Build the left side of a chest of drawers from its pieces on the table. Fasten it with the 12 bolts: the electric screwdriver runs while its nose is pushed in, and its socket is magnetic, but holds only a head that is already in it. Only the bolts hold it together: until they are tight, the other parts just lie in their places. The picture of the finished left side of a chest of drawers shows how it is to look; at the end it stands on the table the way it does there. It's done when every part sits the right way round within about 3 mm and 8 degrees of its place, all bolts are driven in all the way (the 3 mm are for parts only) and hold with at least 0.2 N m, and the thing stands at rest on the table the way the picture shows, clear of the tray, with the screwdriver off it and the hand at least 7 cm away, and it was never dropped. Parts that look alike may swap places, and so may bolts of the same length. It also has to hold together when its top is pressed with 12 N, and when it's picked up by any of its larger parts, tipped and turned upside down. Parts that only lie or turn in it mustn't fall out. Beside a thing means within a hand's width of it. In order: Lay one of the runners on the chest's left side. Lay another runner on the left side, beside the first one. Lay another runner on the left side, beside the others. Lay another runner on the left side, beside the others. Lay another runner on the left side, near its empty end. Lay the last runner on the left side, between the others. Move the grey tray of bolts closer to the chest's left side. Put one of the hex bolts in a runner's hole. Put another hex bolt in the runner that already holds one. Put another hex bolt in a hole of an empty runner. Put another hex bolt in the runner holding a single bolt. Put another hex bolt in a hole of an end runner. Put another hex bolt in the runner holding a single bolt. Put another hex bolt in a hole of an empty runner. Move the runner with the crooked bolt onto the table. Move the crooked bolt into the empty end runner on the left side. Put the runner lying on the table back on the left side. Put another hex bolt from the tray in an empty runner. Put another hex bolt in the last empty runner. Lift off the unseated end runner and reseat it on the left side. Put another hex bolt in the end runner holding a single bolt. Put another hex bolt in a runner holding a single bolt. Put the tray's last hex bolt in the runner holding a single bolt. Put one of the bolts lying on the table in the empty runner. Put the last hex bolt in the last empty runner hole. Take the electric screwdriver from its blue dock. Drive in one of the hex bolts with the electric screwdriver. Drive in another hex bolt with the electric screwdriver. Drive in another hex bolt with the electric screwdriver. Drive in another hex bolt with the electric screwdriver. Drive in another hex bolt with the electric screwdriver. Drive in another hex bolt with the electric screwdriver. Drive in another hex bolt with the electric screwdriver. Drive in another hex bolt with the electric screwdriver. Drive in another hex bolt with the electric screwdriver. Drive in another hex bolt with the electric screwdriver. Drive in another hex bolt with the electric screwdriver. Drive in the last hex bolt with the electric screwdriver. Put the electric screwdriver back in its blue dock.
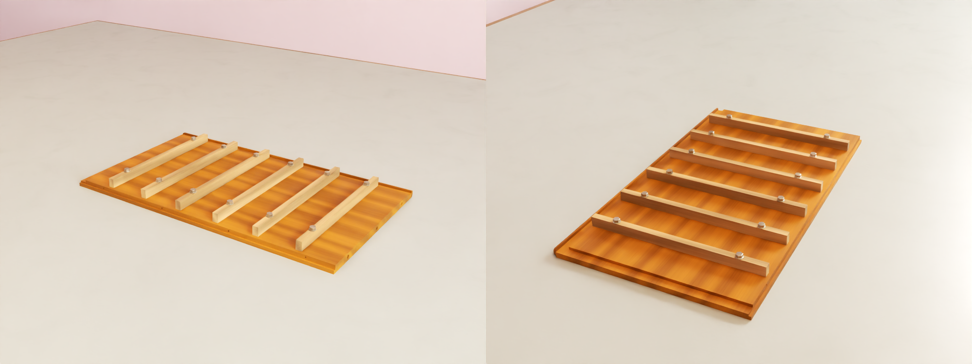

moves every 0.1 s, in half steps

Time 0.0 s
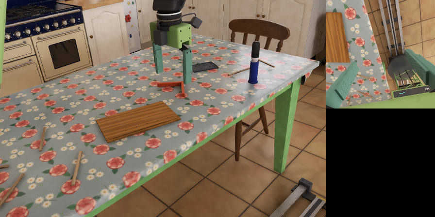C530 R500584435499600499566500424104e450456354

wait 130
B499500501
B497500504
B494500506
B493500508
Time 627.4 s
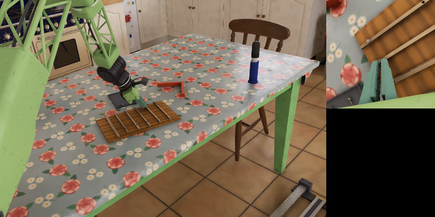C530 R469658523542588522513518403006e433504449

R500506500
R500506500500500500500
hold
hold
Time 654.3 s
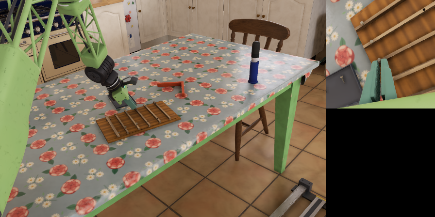C530 R459656517541588522520514403005e426500447

R500508500
R500508500
R500506500
R500504500
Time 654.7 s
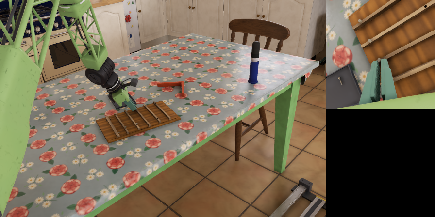C530 R459657517541588522520514403005e426501448

R500502500
R500504500
R500504500
R500504500
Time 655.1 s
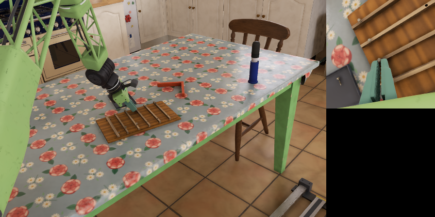C530 R459658517541588522520514403005e426501448

R498506500
R498508500
R498508500
hold
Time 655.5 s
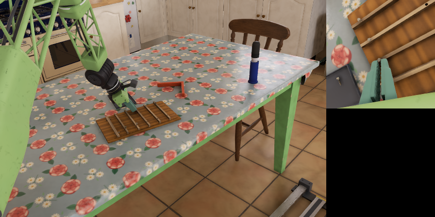C530 R458659517542588522520515403005e426502448

R500508500
hold
hold
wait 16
R498502500
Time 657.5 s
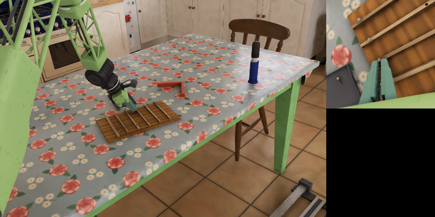C530 R458659517542588522520515403005e426502448

R498500500
hold
hold
hold
hold
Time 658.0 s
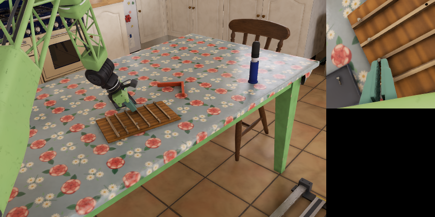C530 R458658517542588522520514403005e426502448

R500500500500500500514
R500500500500500500506
hold
hold
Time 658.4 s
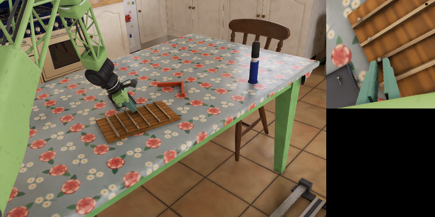C530 R458658517542588522520514403011e426502448

hold
hold
hold
hold
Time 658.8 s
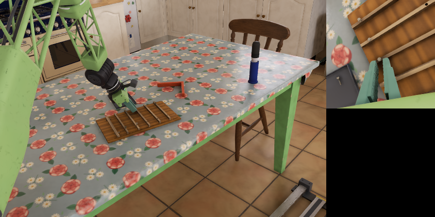C530 R458658517542588522520514403012e426502448

hold
hold
hold
hold
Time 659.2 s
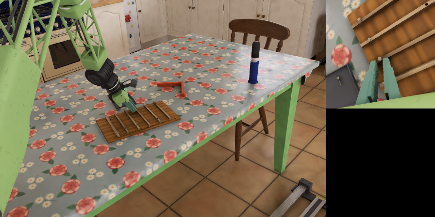C530 R458658517542588522520514403012e426502448

hold
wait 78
R500498500
R500494500
R500486500
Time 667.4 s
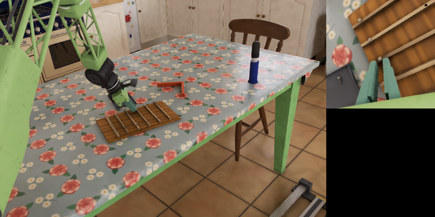C530 R458658517542588522520514403012e426501448

R498476498
R498470498496496501506
R495470495492492503500
R494476489488486504500
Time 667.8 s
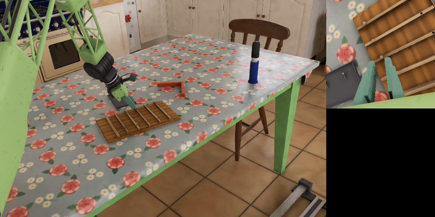C530 R457652517539590520524511404018e426497445

R491484483485480506500
R489492481479476509500
R489500481477474510500
R487500482477472508500
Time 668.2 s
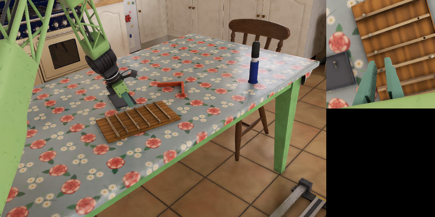C530 R455650512531594513541499409018e428494442

R487500482475472508500
R487500484475472510500
R485502484477472510500
R485502482477472510500
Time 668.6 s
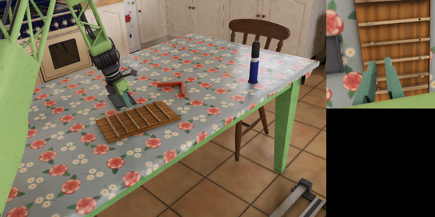C530 R452650509524597502559487420018e429494442

R487500480475472510500
R489500480475472510500
R489498481475472508500
R487498482477472508500
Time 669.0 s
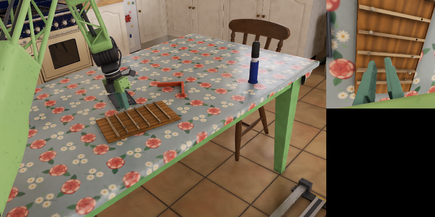C530 R450650505518598488575479438018e429495443

R487500480477472510500
R489500480475472510500
R489500481475472508500
R487498480477472508500
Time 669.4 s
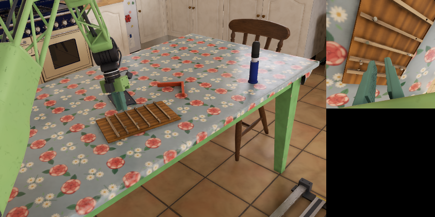C530 R447650501516596475588475459018e429498445

R486498478477472510500
R488500478475472510500
R489500480475472508500
R489498481475472508500
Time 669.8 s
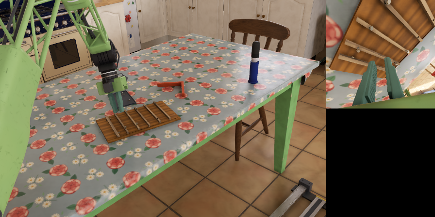C530 R445649497516592463595476480018e427501448

R491496481475474508500
R491496481477474510500
R489498481477472510500
R489500481475472508500
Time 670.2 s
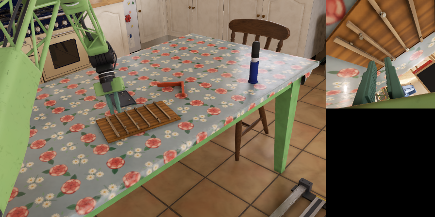C530 R443648493519585450598482506018e425504450

R489502481475472508500
R491498481477472508500
R491498481477472508500
R487500482477474508500
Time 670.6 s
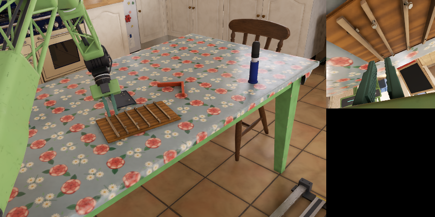C530 R441648489524577442596489526018e421509453

R489498483479476507500
R494496485481480507500
R496498490486486504500
R497500494492490503500
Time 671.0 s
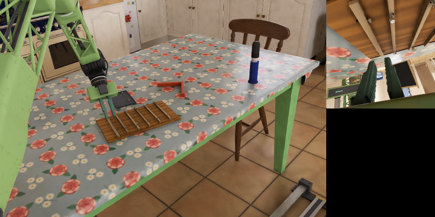C530 R439648486530571436591498541018e418511455

hold
R500500500498498500500
hold
hold
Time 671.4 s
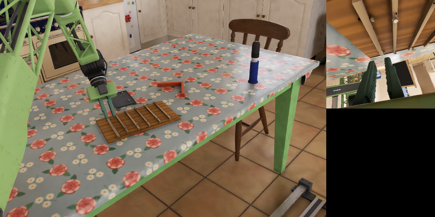C530 R439648486531570435590500543018e417512455

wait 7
R500502500
R500508498
R500516498
R500526500
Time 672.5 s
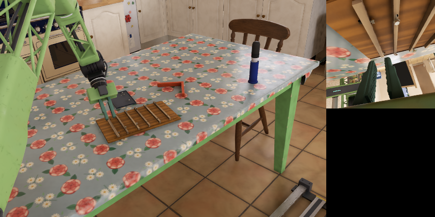C530 R439650486531570435590500543018e417513456

R500532500
R500530500
R500522500
R500516500
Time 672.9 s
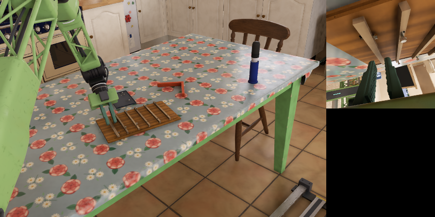C530 R439656486531570435590500543018e417517459

R500512500
R500508500
R500506500
hold
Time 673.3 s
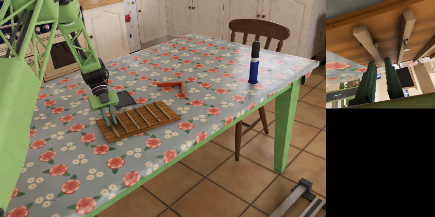C530 R439658486531570435590500543018e417519459

hold
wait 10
R500502500
hold
R500502500
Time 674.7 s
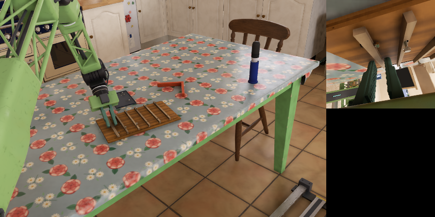C530 R439658486531570435590500543018e417519459

hold
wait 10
R500500500500500500482
hold
hold
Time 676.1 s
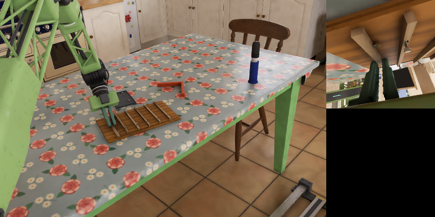C530 R439658486531570435590500543009e417519460

hold
hold
hold
hold
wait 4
